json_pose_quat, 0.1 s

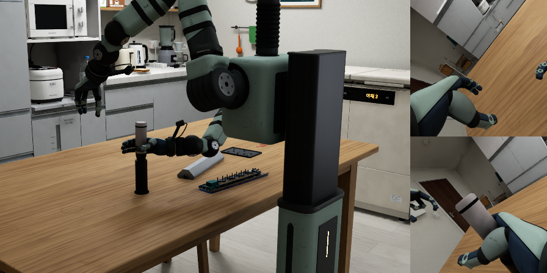R 443 158 922, -1 100 1, 100 1 -1, 59, tips 13 -1 104, 18 68 105, 3 74 105, -11 74 102. L 468 293 1048, 0 0 -100, -100 -1 0, 55, tips 13 -6 104, 20 -73 105, 6 -73 105, -9 -34 55. Base. Camera -766 1222 1326, 63 -74 -23, -76 -65 1
{"right": {"position": [0.443, 0.158, 0.922], "rotation": [0.506, -0.499, -0.497, -0.498], "gripper": 0.059, "thumb": [0.013, -0.001, 0.104], "index": [0.018, 0.068, 0.105], "middle": [0.003, 0.074, 0.105], "ring": [-0.011, 0.074, 0.102]}, "left": {"position": [0.468, 0.293, 1.048], "rotation": [0.000, 0.711, -0.704, -0.002], "gripper": 0.055, "thumb": [0.013, -0.006, 0.104], "index": [0.020, -0.073, 0.105], "middle": [0.006, -0.073, 0.105], "ring": [-0.009, -0.034, 0.055]}, "base": [0.000, 0.000, 0.000]}

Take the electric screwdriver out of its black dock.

{"right": {"gripper": 0.050, "thumb": [0.013, 0.004, 0.104], "index": [0.018, 0.063, 0.105], "middle": [0.003, 0.069, 0.105], "ring": [-0.011, 0.069, 0.102]}, "left": {"thumb": [0.013, -0.005, 0.104], "index": [0.020, -0.074, 0.105]}}
